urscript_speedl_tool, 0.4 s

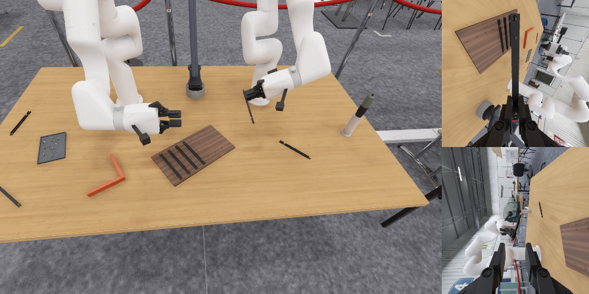R -127 523 552, 99 5 11, -5 100 -3, 32. L 144 522 703, -89 45 -8, -40 -85 -34, 9. Camera 1514, 4 77 64, 100 -6 0

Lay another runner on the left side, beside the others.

speedl(in_tool([0.003, -0.017, 0.073, 0.10, 0.01, 0.04]), a=5) # right
rq_move(164) # right
speedl(in_tool([0.058, 0.112, 0.184, -0.51, -0.11, 0.35]), a=5) # left
rq_move(255) # left
